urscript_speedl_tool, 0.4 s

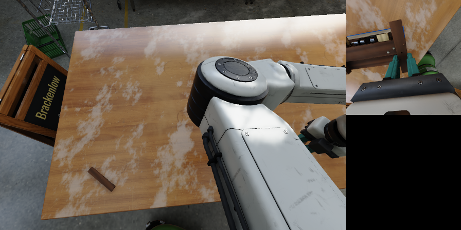R 399 502 101, 0 100 -1, 66 0 -75, 23. Base. Head 20 68. Camera 706, 0 93 37, 100 0 0

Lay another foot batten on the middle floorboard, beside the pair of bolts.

speedl(in_tool([0.006, 0.005, 0.038, -0.01, 0.01, 0.04]), a=5)
rq_move(254)
set_base([0.000, 0.000, 0.000])
set_head([0.00, 0.00])
